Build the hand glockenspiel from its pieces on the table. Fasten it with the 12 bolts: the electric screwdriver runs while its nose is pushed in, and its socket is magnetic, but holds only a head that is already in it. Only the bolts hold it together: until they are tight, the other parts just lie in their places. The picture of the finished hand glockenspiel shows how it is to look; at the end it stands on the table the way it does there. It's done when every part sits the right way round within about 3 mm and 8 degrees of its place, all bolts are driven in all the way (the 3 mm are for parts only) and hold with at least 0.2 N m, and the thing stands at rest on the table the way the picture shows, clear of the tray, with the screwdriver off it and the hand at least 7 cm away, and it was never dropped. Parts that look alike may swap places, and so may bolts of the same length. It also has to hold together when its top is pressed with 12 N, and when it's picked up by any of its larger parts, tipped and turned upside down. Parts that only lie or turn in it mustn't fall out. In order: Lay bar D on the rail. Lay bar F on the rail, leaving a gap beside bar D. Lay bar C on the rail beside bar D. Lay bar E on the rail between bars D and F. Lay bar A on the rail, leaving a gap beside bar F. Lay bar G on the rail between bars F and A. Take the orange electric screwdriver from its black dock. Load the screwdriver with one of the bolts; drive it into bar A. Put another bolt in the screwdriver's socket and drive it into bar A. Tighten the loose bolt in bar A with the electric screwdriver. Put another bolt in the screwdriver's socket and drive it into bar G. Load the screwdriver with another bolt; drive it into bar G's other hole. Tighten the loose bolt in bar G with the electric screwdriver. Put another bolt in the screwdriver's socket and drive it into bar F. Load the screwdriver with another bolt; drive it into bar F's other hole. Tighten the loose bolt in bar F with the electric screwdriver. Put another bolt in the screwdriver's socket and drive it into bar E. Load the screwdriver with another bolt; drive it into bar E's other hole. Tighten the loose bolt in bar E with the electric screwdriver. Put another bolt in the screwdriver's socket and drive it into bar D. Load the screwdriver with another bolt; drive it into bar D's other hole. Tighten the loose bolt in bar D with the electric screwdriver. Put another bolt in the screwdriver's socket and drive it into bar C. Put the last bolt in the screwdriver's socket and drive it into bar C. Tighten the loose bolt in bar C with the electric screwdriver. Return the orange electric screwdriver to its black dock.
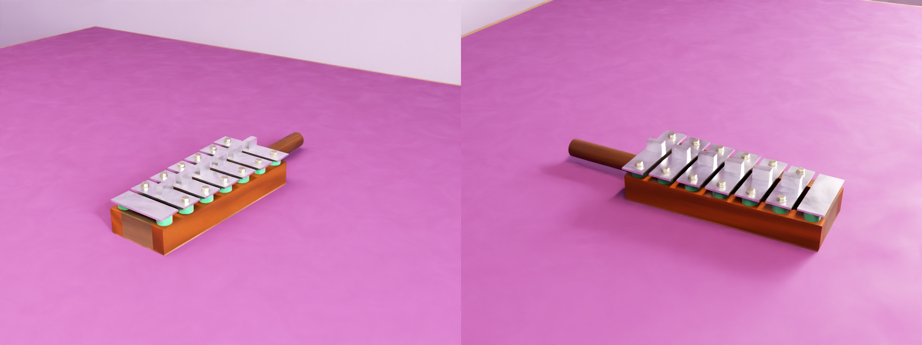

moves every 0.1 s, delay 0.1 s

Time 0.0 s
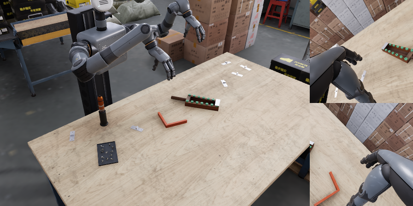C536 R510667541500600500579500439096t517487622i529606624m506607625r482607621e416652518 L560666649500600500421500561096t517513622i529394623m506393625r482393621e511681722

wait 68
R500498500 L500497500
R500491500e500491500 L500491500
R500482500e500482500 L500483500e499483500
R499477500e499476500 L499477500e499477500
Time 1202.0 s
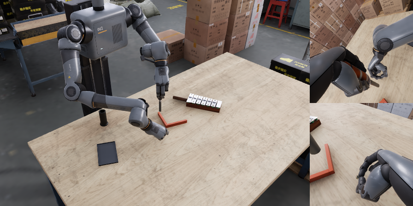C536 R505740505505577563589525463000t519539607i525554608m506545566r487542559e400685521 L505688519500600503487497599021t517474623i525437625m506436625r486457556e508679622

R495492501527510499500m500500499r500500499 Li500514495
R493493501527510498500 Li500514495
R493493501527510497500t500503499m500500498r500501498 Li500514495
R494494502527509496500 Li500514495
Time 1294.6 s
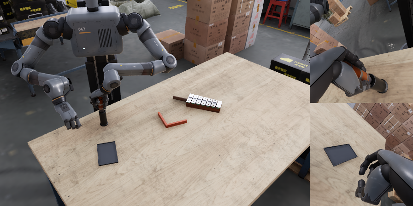C536 R399717491500600500566500425003t517533607i525560609m506544575r487541567e315679567 L424719536502600496594497467021t519474624i525436624m506437623r486457556e516676580

L500502500
L500502500
L500502500
L500502501
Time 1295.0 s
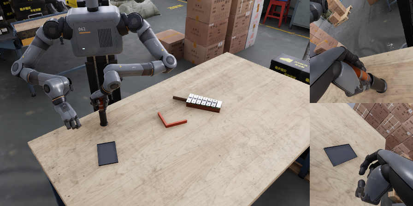C536 R399717491500600500566500425003t517533607i525560609m506544575r487541567e315679567 L425720535502600496594497467021t519474624i525436624m506437623r486457556e516676580

L500503501
hold
L500499500
hold
hold
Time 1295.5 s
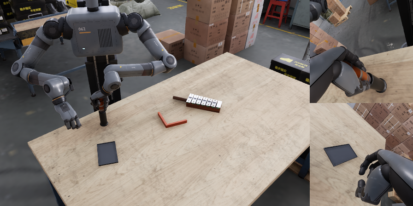C536 R399717491500600500566500425003t517533607i525560609m506544575r487541567e315679567 L425721535502600496594497467021t519474624i525436624m506437623r486457556e516676580

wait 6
L499500501t502474492i499512496m500512495
Lt501491498i500504499m500504498
Lt500501500i500499500m500499500
Lt500501500i500498500
Lt500501500i500498500m500498500
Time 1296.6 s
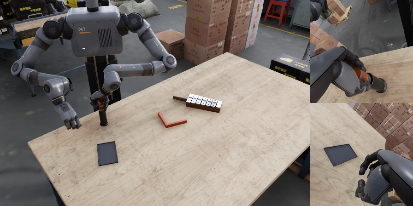C536 R399717491500600500566500425003t517533607i525560609m506544575r487541567e315679567 L425721536502600496594497467026t519478624i525434624m506436624r486457556e516676580

Lt500501500i500498500m500498500
L500500500t500504499i501495500m500494500r500501502
Lt499509499i501489500m500488501r500501505
Lt499513499i501485500m500484501r500503506
Lt499510500i501487500m500487501r500502506
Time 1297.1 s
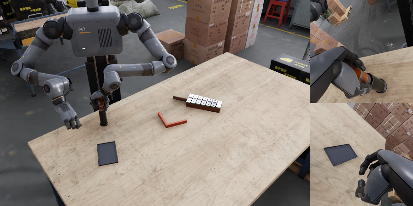C536 R399717491500600500566500425003t517533607i525560609m506544575r487541567e315679567 L424721536502600496594497467040t518483623i526426625m506427624r487459559e516676580

Lm500492500r500501505
Lt499501500r500500504
hold
hold
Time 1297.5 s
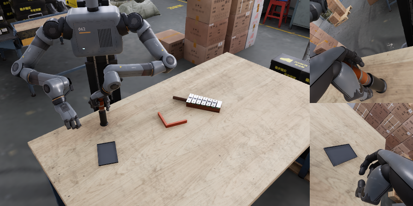C536 R399717491500600500566500425003t517533607i525560609m506544575r487541567e315679567 L425721536502600496594497467058t517491623i527416624m506416624r487460566e516676580

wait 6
L500499500
L500494500
L501488500
L500482500
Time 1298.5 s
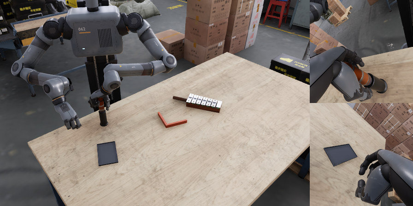C536 R399717491500600500566500425003t517533607i525560609m506544575r487541567e315679567 L425718536501600496594497467058t517491623i527416624m506416624r487460566e516675580

L500476500
L500471500
L500469500
L499468500
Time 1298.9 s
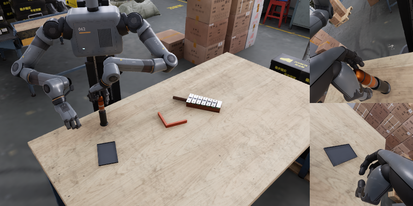C536 R399717491500600500566500425003t517533607i525560609m506544575r487541567e315679567 L425706535501600496594497467058t517491623i527416624m506416624r487460566e517672576

L499468501
L500471500
L501474500
L501480500
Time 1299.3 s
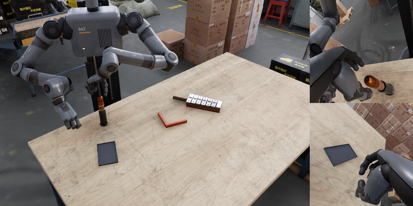C536 R399717491500600500566500425003t517533607i525560609m506544575r487541567e315679567 L425693536501600496594497467058t517491623i527416624m506416624r487460566e518668572

L500487501
L499493500
hold
L500500500
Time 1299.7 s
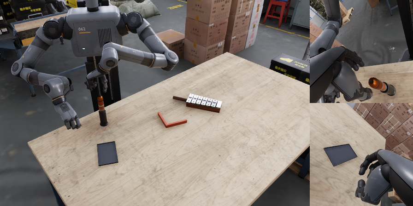C536 R399717491500600500566500425003t517533607i525560609m506544575r487541567e315679567 L424689536502600496594497467058t517491623i527416624m506416624r487460566e517667571

hold
hold
hold
hold
